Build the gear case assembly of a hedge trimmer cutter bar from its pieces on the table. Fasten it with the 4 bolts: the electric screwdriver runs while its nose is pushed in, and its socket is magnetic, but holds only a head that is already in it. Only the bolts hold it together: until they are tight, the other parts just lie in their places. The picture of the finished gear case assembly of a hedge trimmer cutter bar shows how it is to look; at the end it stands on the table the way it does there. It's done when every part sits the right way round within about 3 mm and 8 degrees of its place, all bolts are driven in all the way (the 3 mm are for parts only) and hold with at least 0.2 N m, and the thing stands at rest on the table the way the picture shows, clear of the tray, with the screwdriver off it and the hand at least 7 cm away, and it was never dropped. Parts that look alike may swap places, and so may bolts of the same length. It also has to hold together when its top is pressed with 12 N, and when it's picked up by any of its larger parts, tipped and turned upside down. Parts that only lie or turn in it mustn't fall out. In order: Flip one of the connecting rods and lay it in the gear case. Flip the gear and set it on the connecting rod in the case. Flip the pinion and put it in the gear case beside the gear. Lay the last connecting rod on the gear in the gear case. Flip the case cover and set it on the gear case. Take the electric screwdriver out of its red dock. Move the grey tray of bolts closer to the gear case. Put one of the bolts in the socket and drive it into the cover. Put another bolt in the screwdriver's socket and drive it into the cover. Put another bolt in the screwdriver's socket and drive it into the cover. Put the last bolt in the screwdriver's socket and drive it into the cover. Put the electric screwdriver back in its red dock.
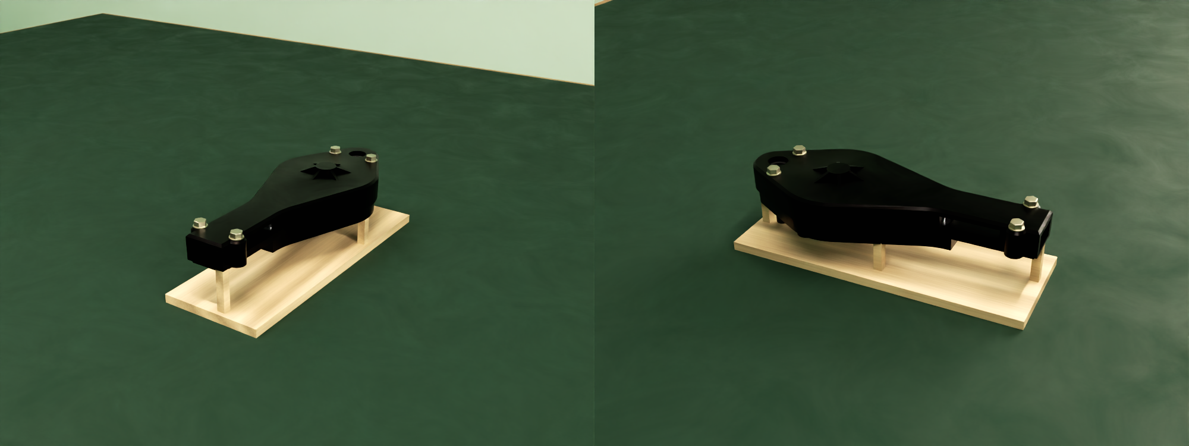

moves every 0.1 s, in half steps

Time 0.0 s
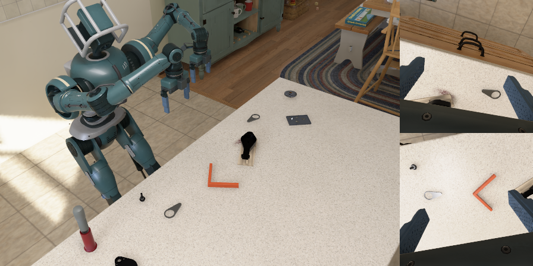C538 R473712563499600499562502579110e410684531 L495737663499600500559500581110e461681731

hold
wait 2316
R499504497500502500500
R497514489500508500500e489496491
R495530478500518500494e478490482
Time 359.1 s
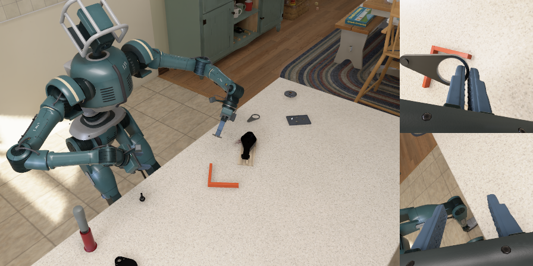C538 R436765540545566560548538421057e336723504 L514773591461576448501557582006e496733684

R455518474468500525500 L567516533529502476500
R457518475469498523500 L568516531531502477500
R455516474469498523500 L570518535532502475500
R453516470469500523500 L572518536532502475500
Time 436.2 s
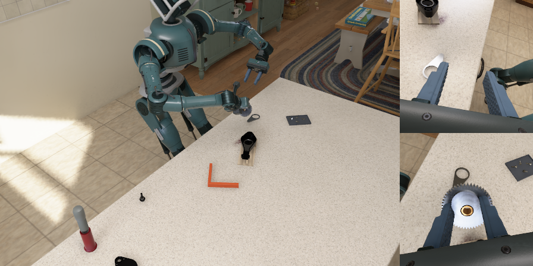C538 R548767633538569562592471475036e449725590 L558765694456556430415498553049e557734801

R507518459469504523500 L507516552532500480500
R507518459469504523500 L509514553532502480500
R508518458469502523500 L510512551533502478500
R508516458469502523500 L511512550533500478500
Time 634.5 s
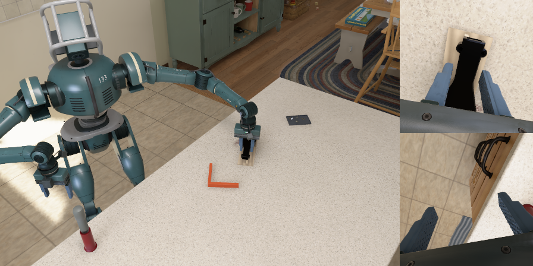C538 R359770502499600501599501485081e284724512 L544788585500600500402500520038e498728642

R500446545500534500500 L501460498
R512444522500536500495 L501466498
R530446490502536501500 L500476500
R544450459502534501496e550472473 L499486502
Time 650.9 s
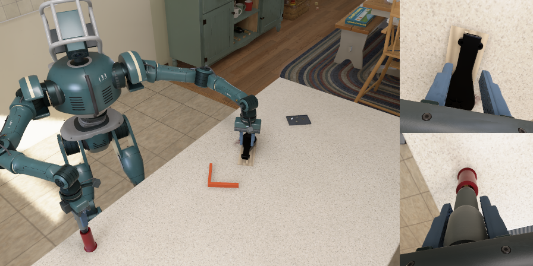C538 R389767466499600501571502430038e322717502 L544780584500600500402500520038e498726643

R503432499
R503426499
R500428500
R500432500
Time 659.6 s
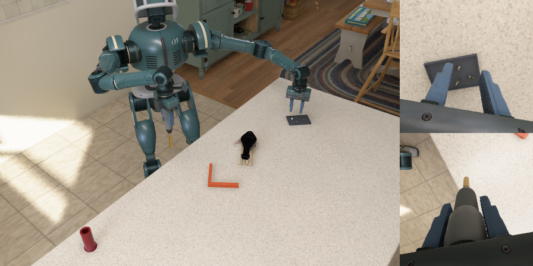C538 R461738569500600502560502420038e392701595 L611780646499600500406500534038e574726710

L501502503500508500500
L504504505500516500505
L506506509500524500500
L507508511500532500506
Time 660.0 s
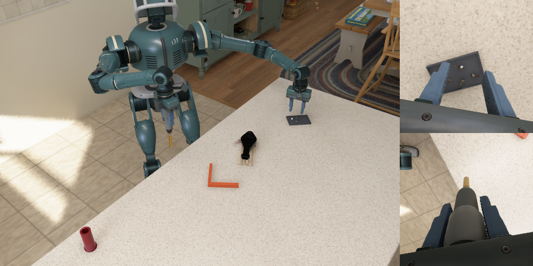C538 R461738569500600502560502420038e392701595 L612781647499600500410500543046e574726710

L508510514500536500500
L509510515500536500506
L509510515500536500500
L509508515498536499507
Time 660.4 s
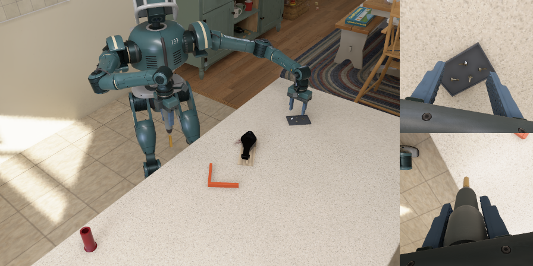C538 R461738569500600502560502420038e392701595 L614784650500600500426500568062e574725712

L509508515498536499500
L508508514500536500506
L509508513500536500500
L509508513500536500506
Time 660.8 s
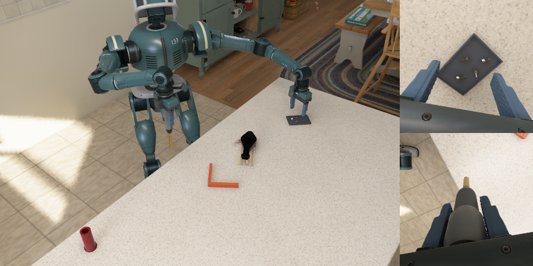C538 R461738569500600502560502420038e392701595 L616785652500600499444500583071e574725714

L509508515500536500500
L508508514500536500506
L508510514500536500500
L508514514500536500507
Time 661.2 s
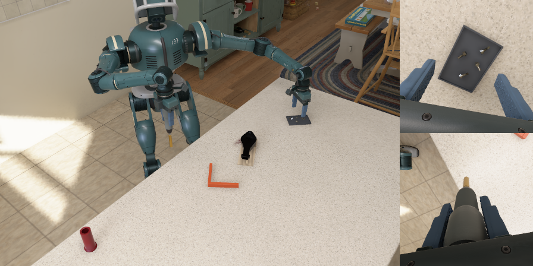C538 R461738569500600502560502420038e392701595 L618787655500600499470500596087e574724716

L508520514500536500500
L507528511500534500500
L505540510500524500500
L503544507500514500500
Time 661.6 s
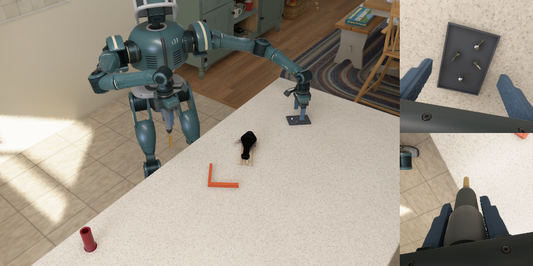C538 R461738569500600502560501420038e392701595 L619794658499600500491500600090e574726716

L502538504
L502526501501502498505
L500514500
L500504500500500500497
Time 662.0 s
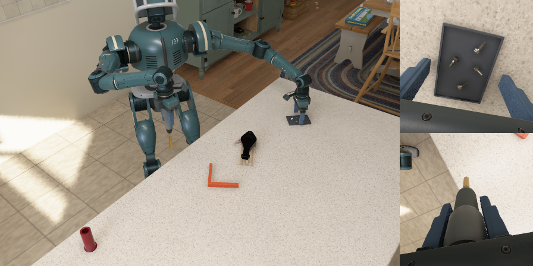C538 R461738569500600502560502420038e392701595 L619799658500600500493500600095e573728715

hold
hold
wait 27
L500502500
L501508498
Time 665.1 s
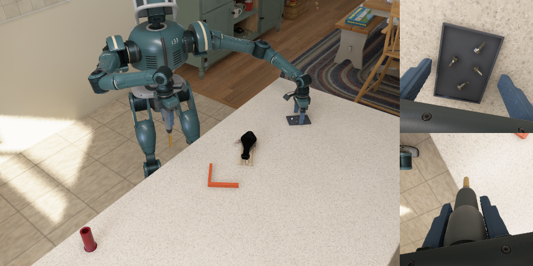C538 R461738569500600502560502420038e392701595 L619799658500600500493500600092e573728715

L502516497
L502518497
L501516498
hold
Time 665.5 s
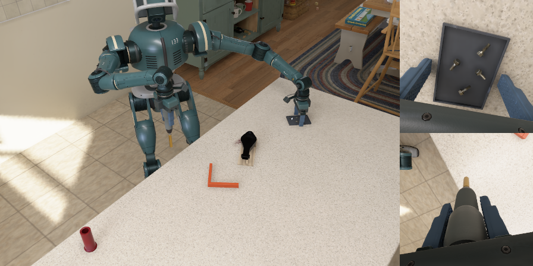C538 R461738569500600502560502420038e392701595 L620802657500600500493500600092e573730713

hold
L500500500499500497460
L500500500499500497460
L500500500500500500460
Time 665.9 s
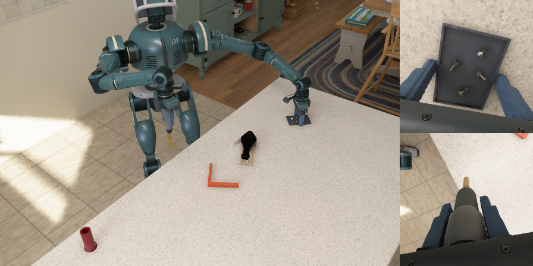C538 R461738569500600502560502420038e392701595 L620802657501600500493500600079e573730714

L500500500499500502460
L500500500500500500490
L500500500500500500490
L500500500500500500490
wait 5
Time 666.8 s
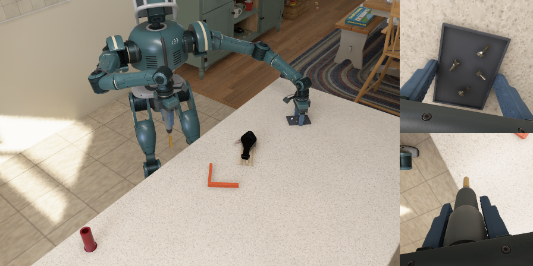C538 R461738569500600502560502420038e392701595 L620802657500600500493500600078e573730713

hold
hold
hold
hold
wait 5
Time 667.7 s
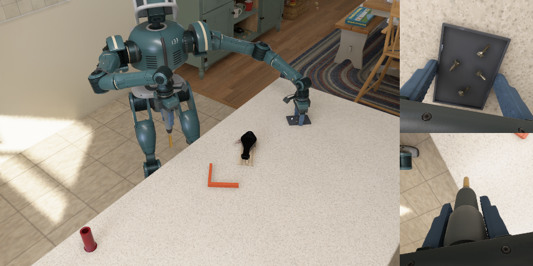C538 R461738569500600502560502420038e392701595 L620802657500600500493500600078e573730713

hold
hold
hold
hold
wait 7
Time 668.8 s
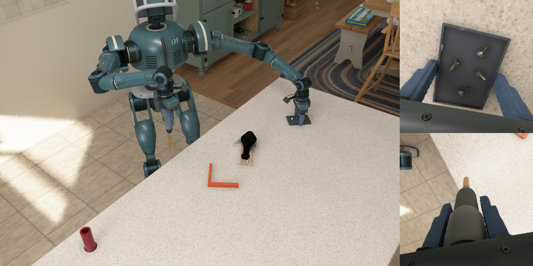C538 R461738569500600502560502420038e392701595 L620802657500600500493500600078e573730713

hold
hold
hold
hold
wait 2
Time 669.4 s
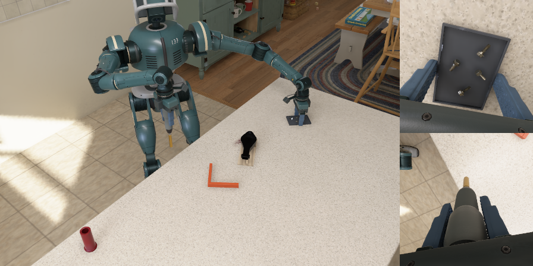C538 R461738569500600502560502420038e392701595 L620802657500600500493500600078e573730713

hold
hold
hold
hold
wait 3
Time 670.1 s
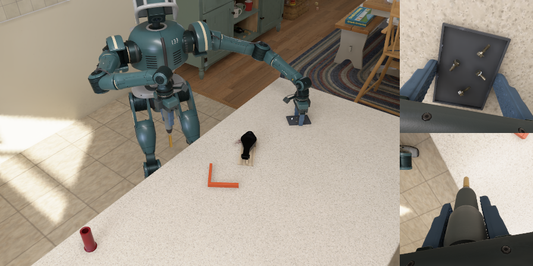C538 R461738569500600502560502420038e392701595 L620802657500600500493500600078e573730713

hold
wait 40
L500494500
L500480500
L498456499
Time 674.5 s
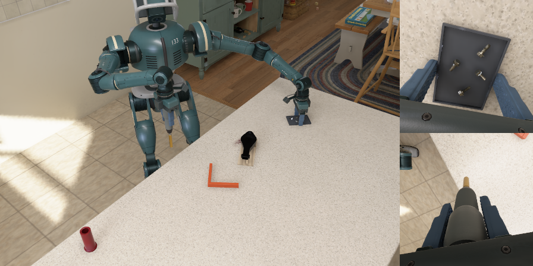C538 R461738569500600502560502420038e392701595 L620802657500600500493500600078e573729714

L498426496
L485410486
L469414471
L447436453
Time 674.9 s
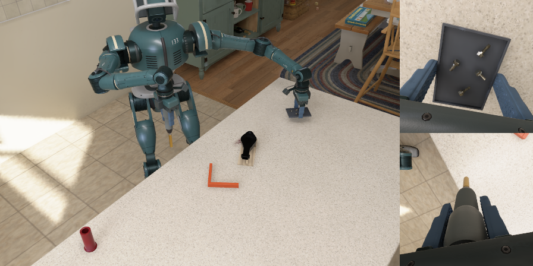C538 R461738569500600502560502420038e392701595 L618789655500600500493500600078e574724716

L431458440
L422476437
L422484437
L422490437
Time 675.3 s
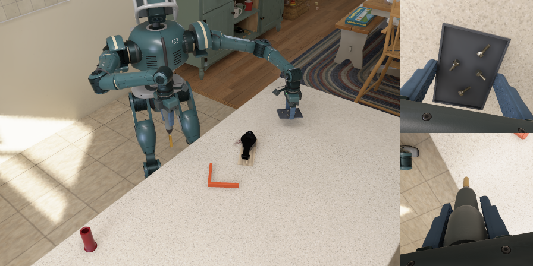C538 R461738569500600502560502420038e392701595 L602782642500600500493500600078e574726712

L422490437
L422490437
L422490437499500502500
L423492435
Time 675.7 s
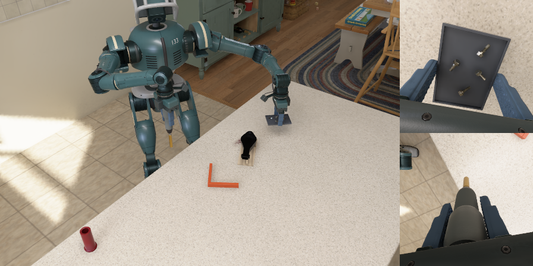C538 R461738569500600502560502420038e392701595 L587781630500600500493500600078e572730702

L420492435
L421492438
L419492437
L421492441
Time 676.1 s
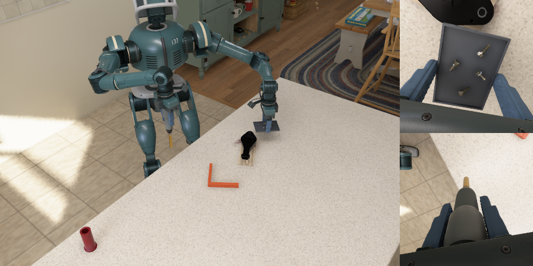C538 R461738569500600502560502420038e392701595 L571781617500600500492500600078e568734690

L426492441
L440492453
L458490466
L477490483
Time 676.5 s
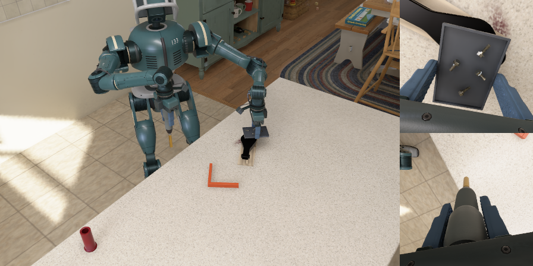C538 R461738568500600502560502420038e392701595 L556781605500600500493500600078e563736679

L490492494
hold
hold
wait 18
B500500503
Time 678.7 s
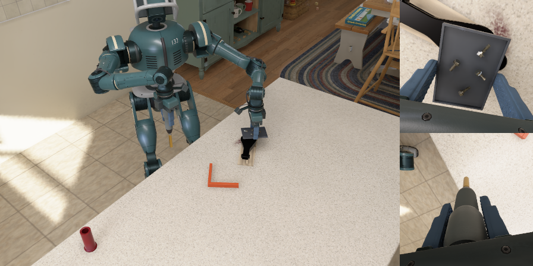C538 R461738569500600502560502420038e392701595 L555781605500600500493500600078e563736678

B500499512
B500498524
B501497536
B501496546
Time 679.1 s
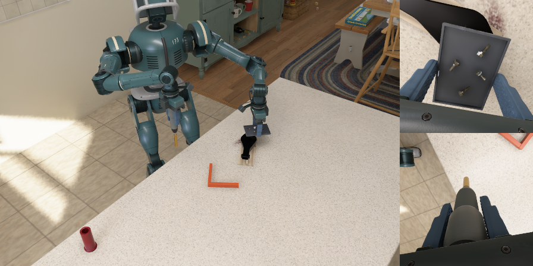C538 R468738570500600502565502424038e398701592 L560780611500600500487500599078e564736685

B501496556
B501495565
B501494572
B501494577
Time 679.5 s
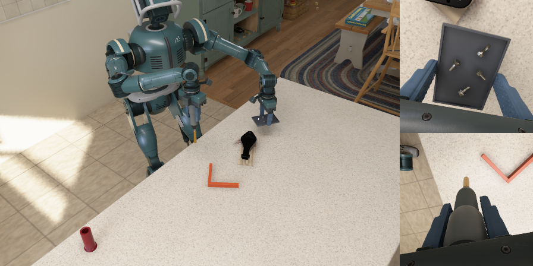C538 R490738576499600502578502437038e417701585 L573781634500600500469500595078e563736707

B502494580
B502494581
B501494581
B501494578
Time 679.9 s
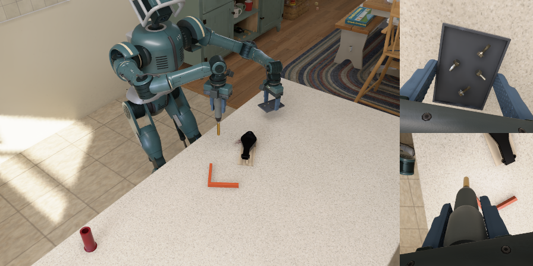C538 R517738590499600502590502457038e443701582 L584781665500600500448500585078e557736734

B501494574
B501494568
B501495561
B501496552
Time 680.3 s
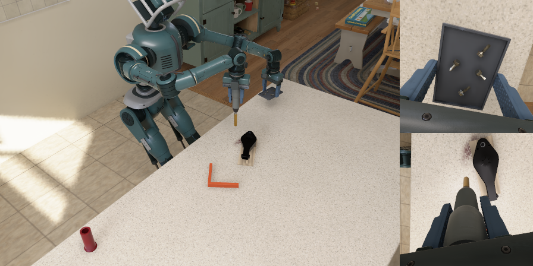C538 R534738604498600501597502474038e465701584 L586781691500600500433500574078e546736756

B501497541
B501498530
B500499518
hold
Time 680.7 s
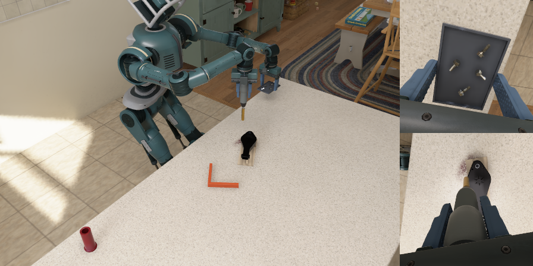C538 R544738615498600501599502485038e476701586 L586781707500600500425500566078e540736765

L498492499
hold
hold
hold
hold
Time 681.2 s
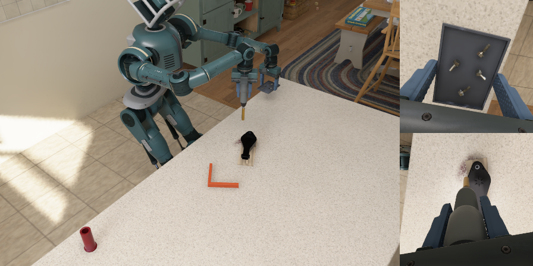C538 R544738615499600501599502485038e476701586 L586780707500600500425500566078e540736765

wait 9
L497494498
L491494487500496500500
L479496473500492500500
L463496450500484500500
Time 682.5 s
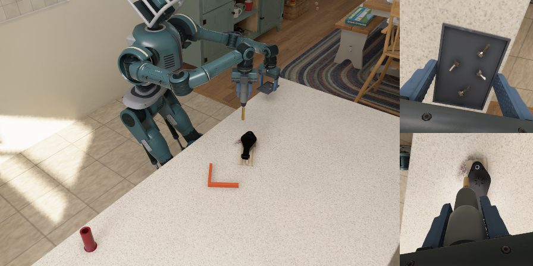C538 R544738615499600501599502485038e476701586 L584781704500600500423500564078e540737764

L450498433500480500500
L444496424500478500500
L440498422500476500500
L438498423500474500500e505510451
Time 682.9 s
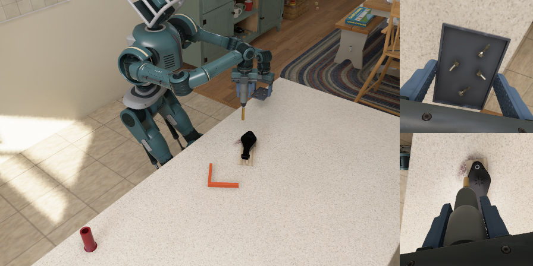C538 R544738615499600501599502485038e476701586 L573781690500600500414500551078e540740755

L438502423500474500500
L441508425500476500500
L445522430500478500500
L457540440500482500500
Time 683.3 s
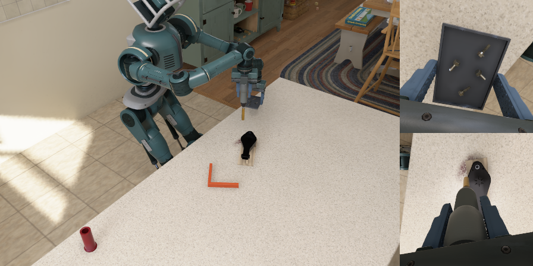C538 R544738615499600501599502485038e476701586 L560785674500600500406500534078e540744744

L469554455500486500500
L484564476
L494562494
L502548501
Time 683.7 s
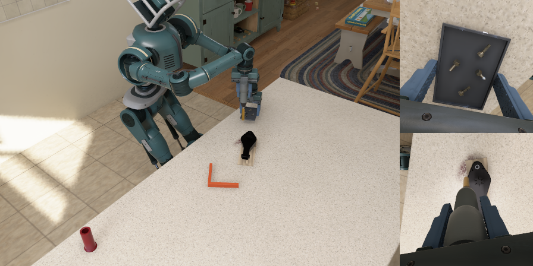C538 R544738615499600501599502485038e476701586 L556797668500600501404499528078e537749739

L503528499
hold
hold
hold
hold
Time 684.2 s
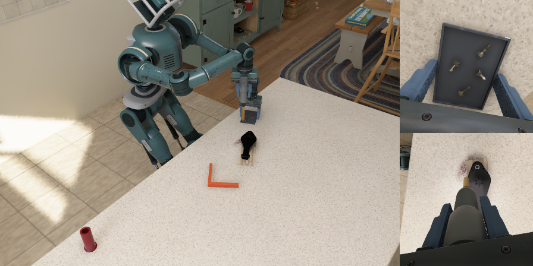C538 R544738615499600501599502485038e476701586 L557802668500600500404500528078e536750739

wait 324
L500502500500500500514
hold
hold
L499502502
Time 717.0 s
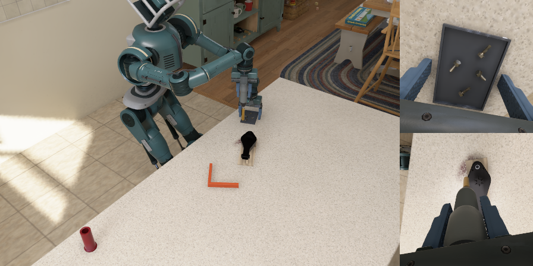C538 R544738615499600501599501485038e476701586 L557803668500600500404500528092e536750739

L499496502
L499484502
L499468502500496500500
L499454502502488501500
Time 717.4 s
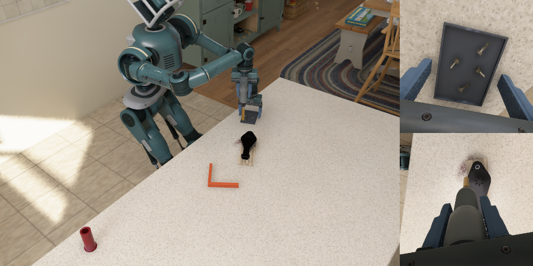C538 R544738615499600501599502485038e476701586 L557801668500600500404500528092e537749739

L501452503501480503493
L501466503499470502500
L498484503499464502493
L498496503501462503500
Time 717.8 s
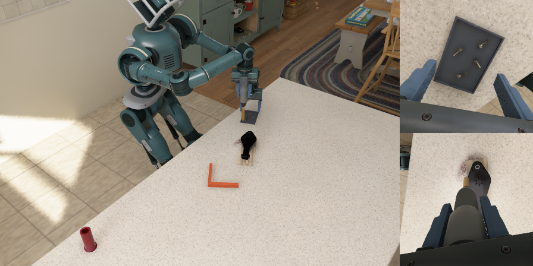C538 R544738615499600501599502485038e476701586 L557792668499600500401499512081e538748740

L498498503501462503495
L498498503501462503500
L496498502499462502495
L499498502499464502500
